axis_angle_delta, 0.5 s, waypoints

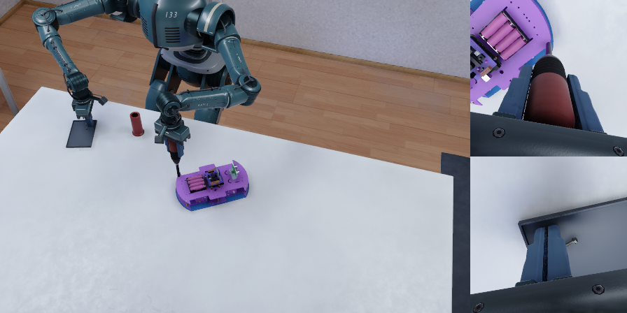R 445 -154 15, 0 0 -100, 86 50 0, 2. L 519 317 168, 0 2 -100, -8 -100 -2, 35. Base. Camera 1404 1029 1378, -59 -32 -74, -48 88 0

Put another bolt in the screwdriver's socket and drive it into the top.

right position: 0.0 0.0 -0.1; rotation: -0.34 0.94 -0.04 0.1; gripper: 0.0
left position: 0.1 -0.1 -0.5; rotation: -0.10 0.57 -0.81 0.5; gripper: 0.0
base: 0.0 0.0 0.0
